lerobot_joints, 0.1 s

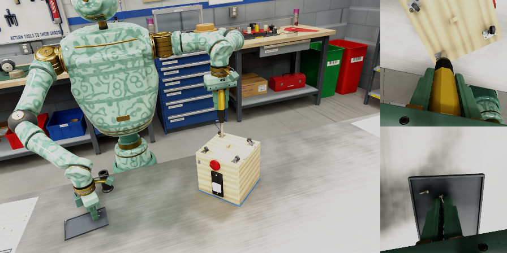R joints 65 23 -92 66 92 -79 -38, 504 -160 16, 0 0 -100, 95 32 0, 4. L joints 97 71 -87 109 131 -115 77, 424 371 317, -1 0 -100, 0 -100 0, 28. Torso joints 378. Base. Camera 1318 51 730, -87 19 -46, 26 96 -9
{"right_j1.pos": 65.3, "right_j2.pos": 22.7, "right_j3.pos": -92.4, "right_j4.pos": 66.2, "right_j5.pos": 91.6, "right_j6.pos": -79.1, "right_j7.pos": -37.7, "right_grip.pos": 3, "left_j1.pos": 97.2, "left_j2.pos": 71.0, "left_j3.pos": -87.4, "left_j4.pos": 109.1, "left_j5.pos": 130.6, "left_j6.pos": -115.5, "left_j7.pos": 76.9, "left_grip.pos": 25, "t1.pos": 377.7, "forward.pos": 0.0, "left.pos": 0.0, "turn_left.pos": 0.0}

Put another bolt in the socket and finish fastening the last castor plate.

{"right_j1.pos": 65.3, "right_j2.pos": 22.7, "right_j3.pos": -92.4, "right_j4.pos": 66.0, "right_j5.pos": 91.7, "right_j6.pos": -79.2, "right_j7.pos": -37.8, "right_grip.pos": 2, "left_j1.pos": 96.7, "left_j2.pos": 71.0, "left_j3.pos": -87.4, "left_j4.pos": 109.0, "left_j5.pos": 130.1, "left_j6.pos": -114.9, "left_j7.pos": 76.5, "left_grip.pos": 0, "t1.pos": 377.5, "forward.pos": 0.0, "left.pos": -0.1, "turn_left.pos": 0.0}
